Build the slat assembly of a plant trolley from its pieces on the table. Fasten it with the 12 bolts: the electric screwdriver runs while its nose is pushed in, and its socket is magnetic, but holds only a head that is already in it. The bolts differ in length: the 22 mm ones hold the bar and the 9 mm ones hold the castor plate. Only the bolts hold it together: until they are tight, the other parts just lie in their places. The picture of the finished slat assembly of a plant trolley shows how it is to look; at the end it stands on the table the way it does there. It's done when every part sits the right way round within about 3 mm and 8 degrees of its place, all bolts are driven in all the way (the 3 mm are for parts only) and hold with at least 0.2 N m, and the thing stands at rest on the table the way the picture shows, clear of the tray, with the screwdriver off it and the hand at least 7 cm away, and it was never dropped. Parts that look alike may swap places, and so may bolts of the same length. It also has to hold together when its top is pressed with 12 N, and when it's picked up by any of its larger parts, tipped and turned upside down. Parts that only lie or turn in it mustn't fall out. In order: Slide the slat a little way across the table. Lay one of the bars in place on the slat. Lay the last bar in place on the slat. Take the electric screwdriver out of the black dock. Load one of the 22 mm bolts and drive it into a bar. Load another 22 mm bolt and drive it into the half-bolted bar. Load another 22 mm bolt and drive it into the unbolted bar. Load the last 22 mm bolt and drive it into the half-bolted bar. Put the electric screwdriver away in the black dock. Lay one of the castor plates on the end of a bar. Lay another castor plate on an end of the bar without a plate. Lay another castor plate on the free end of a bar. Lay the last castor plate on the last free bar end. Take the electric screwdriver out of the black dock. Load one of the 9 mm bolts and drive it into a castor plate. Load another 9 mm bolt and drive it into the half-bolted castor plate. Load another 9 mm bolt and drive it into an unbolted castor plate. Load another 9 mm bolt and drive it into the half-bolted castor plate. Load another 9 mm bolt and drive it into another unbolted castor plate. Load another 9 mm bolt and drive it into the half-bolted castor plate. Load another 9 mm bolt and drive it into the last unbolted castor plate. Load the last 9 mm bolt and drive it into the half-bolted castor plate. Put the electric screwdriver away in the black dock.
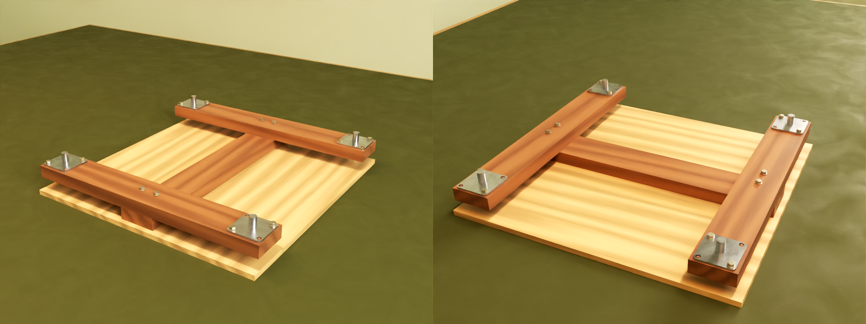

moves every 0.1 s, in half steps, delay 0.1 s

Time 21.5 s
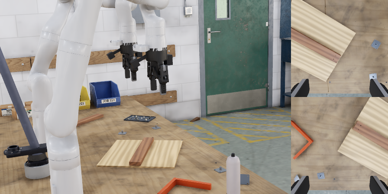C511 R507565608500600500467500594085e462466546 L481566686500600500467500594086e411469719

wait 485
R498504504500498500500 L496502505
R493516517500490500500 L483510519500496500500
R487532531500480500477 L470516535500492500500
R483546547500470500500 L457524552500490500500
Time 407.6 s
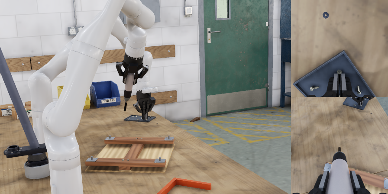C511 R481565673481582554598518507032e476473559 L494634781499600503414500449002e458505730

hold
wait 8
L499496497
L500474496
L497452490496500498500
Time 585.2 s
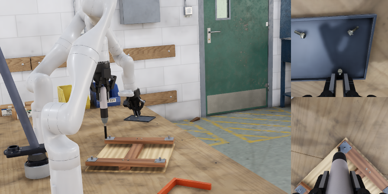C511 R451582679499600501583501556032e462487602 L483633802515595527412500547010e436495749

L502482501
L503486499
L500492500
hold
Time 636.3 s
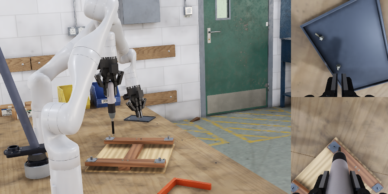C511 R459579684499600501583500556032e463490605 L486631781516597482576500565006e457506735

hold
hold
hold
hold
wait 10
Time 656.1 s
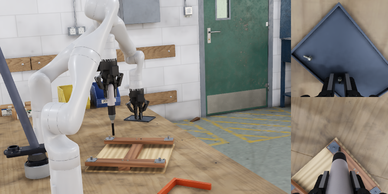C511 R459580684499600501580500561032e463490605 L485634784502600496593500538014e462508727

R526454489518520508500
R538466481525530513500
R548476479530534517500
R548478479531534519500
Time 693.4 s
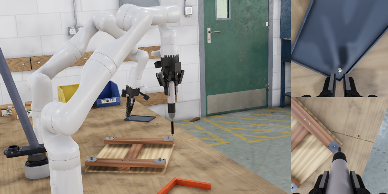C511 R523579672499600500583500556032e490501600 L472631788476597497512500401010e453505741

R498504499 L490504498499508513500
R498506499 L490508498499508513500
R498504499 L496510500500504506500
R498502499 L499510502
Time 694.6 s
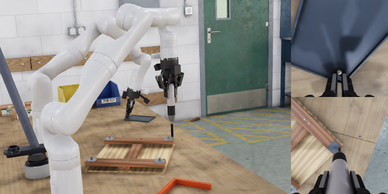C511 R523581672499600500583500556032e490501599 L470634789469595497508500400006e456509741

hold
hold
hold
hold
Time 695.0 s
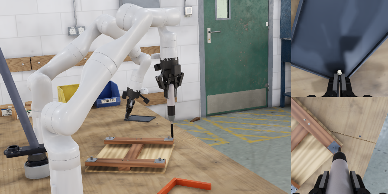C511 R523581672499600500583500556032e490501599 L470634789469595498508500400002e456509741

hold
hold
hold
hold
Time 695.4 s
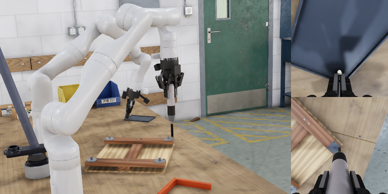C511 R523581672499600500583500556032e490501599 L470634789469595498508500400002e456509741

hold
hold
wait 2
L500502500500500500514
R498500499 L500502500500500500504
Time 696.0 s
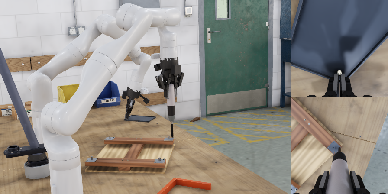C511 R523581672499600500583500556032e490501599 L470634789469595498508500400002e456509741

R498506499
R499508497
R499510497
R499512497 L501498498
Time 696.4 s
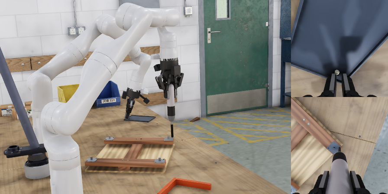C511 R523582671500600501583500556032e490500598 L470634789469595498508500400010e456509741

L501490498
L501484498
L500484500
L499490502
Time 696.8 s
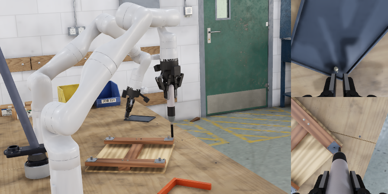C511 R523582671500600501583500556032e490500598 L470632789469595498508500400010e456508741

L499496502
hold
hold
hold
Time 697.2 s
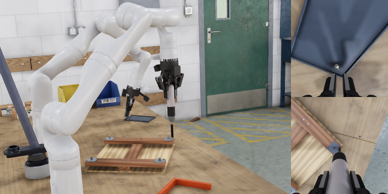C511 R523582671500600501583500556032e490500598 L470631789469595498508500400010e455508740

hold
R499510497
hold
hold
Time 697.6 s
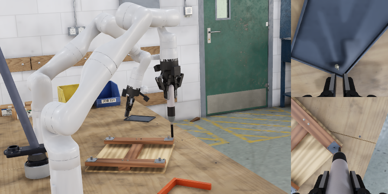C511 R523582671500600501583500556032e490500598 L470631789469595498508500400010e455508741

hold
R498512499
hold
hold
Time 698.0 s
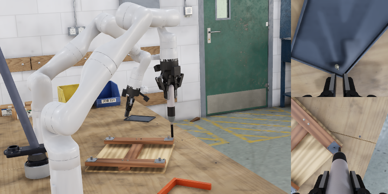C511 R523583671500600501583500556032e490500598 L470631789469595498508500400010e455508741

hold
hold
hold
hold
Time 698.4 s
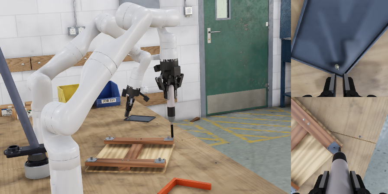C511 R523583671500600501583500556032e490500598 L470631789469595498508500400010e455508741

hold
R499512497
hold
hold
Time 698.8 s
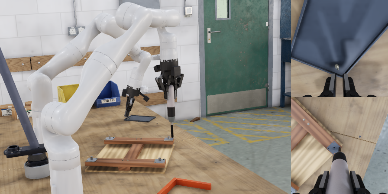C511 R523583671500600501583500556032e490500598 L470631789469595498508500400010e455508741

hold
hold
hold
R498512499
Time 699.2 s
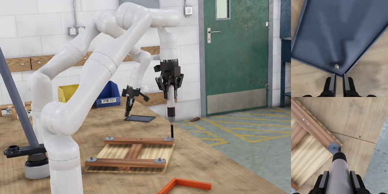C511 R523583671500600501583500556032e490500598 L470631789469595498508500400010e455508741

hold
hold
hold
hold
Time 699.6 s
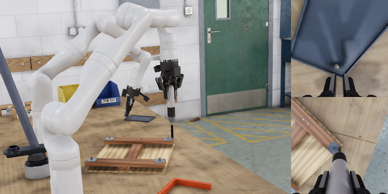C511 R523583671500600501583500556032e490500598 L470631789469595498508500400010e455508741

hold
hold
R499512497
hold
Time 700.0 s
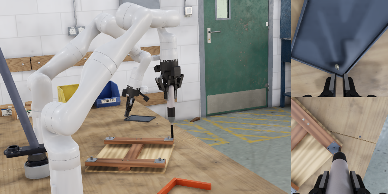C511 R523583671500600501583500556032e490500598 L470631789469595498508500400010e455508741

hold
hold
hold
hold
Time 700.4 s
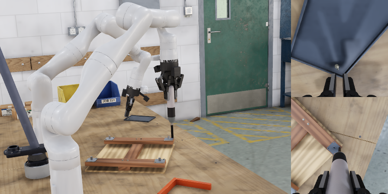C511 R523583671500600501583500556032e490500598 L470631789469595498508500400010e455508741

hold
hold
R499512497
hold
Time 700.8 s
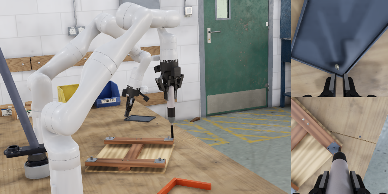C511 R523583671500600501583500556032e490500598 L470631789469595498508500400010e455508741

hold
R499512497
hold
hold
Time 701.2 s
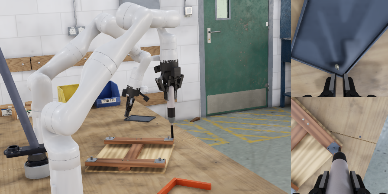C511 R523584671500600501583500556032e490500598 L470631789469595498508500400010e455508741

hold
hold
hold
hold
